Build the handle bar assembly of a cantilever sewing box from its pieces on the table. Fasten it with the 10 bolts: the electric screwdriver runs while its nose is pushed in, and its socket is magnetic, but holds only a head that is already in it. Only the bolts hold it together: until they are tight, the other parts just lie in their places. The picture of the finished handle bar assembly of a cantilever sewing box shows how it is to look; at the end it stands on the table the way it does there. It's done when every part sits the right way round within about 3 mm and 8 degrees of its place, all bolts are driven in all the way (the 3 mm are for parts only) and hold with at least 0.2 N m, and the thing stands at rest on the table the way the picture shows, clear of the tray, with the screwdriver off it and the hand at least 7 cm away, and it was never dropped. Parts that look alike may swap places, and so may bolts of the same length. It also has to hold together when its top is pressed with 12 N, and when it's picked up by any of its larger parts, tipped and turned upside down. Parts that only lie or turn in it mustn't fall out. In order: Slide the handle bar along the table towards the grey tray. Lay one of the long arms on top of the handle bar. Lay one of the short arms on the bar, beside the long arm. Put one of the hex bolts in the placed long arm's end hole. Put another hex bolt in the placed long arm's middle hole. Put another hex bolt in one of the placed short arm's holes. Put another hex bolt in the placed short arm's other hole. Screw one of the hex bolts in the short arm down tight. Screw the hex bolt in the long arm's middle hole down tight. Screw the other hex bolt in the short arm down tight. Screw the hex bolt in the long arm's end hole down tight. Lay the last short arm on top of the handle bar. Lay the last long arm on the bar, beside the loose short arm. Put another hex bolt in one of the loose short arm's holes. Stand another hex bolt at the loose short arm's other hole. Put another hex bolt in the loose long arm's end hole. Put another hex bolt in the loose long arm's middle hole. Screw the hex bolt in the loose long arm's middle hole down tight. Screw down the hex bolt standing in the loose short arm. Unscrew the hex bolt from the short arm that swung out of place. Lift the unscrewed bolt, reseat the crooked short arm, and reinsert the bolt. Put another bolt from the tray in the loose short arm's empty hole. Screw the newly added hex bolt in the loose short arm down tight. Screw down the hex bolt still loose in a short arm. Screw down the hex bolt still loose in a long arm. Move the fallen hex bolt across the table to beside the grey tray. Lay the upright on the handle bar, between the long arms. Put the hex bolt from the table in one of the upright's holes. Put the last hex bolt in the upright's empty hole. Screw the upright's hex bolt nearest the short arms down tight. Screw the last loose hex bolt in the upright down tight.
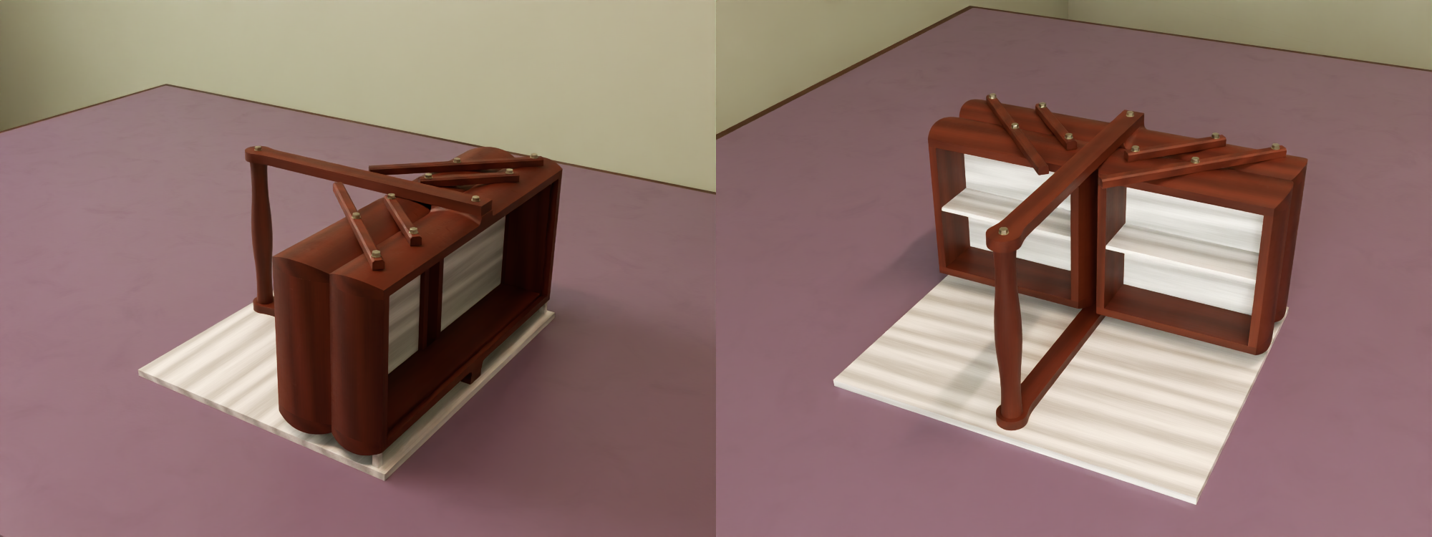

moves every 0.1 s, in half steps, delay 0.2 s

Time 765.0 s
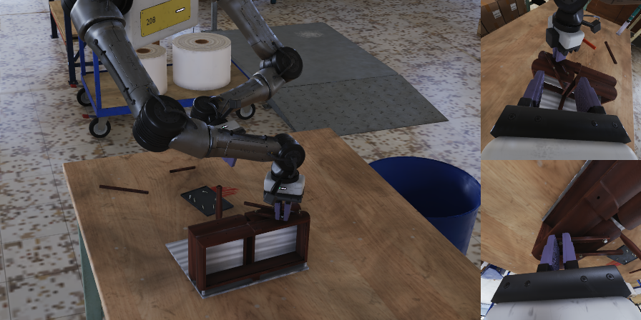C527 R534749657496600500401496486010e463672633 L510722686562538431426499433054e537692778

R500500500500380500500e514474491
R502500501500380500500
R501500498500382500500
R500500500500382500490
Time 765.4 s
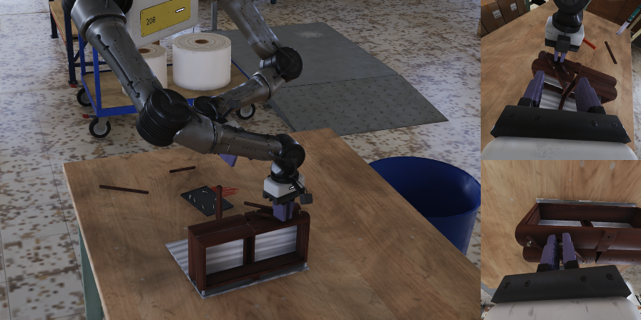C527 R534749655498600497449496414010e465667631 L510722686562538431426499433054e537692778

R500498500500380500500
R500500500502402501500
R500500500502450501500
hold
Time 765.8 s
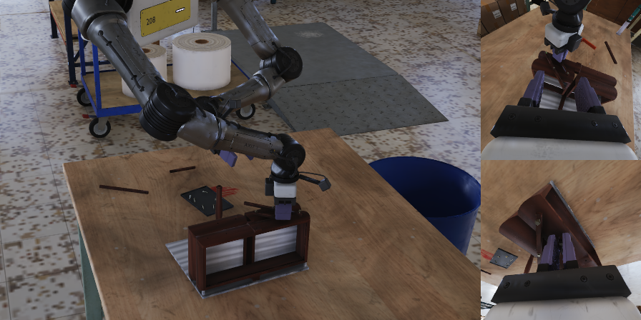C527 R535749654500600496518496402007e467664630 L510722686562538431426499433054e537692778

hold
hold
hold
hold
